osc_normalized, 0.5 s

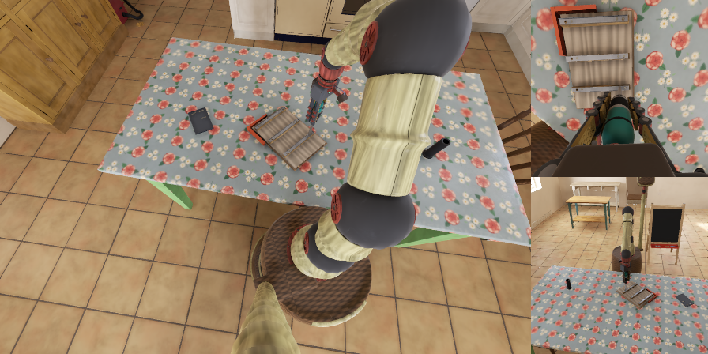R 525 -213 930, 0 1 -100, 39 -92 0, 34. Base. Camera 33 170 1623, 38 -13 -91, -31 -95 0

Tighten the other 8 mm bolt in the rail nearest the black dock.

[-0.013, -0.002, -0.051, 0.000, 0.000, 0.000, 0.98, 0.000, 0.000, 0.000]
